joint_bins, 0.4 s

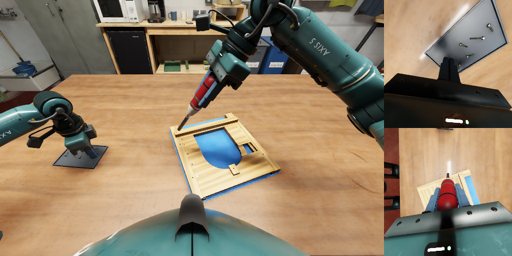R joints 86 30 -58 101 -78 91 -30, 431 -26 235, -1 50 -86, 97 20 11, 34. L joints 52 69 -55 109 -102 94 -23, 411 353 15, 0 1 -100, 85 52 0, 2. Torso joints 262. Base. Head 0 44. Camera 112 0 433, 72 0 -69, 0 -100 0

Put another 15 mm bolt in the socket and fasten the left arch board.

128 128 128 128 128 128 128 1 138 127 135 131 140 140 128 0 128 128 128 128 128 128
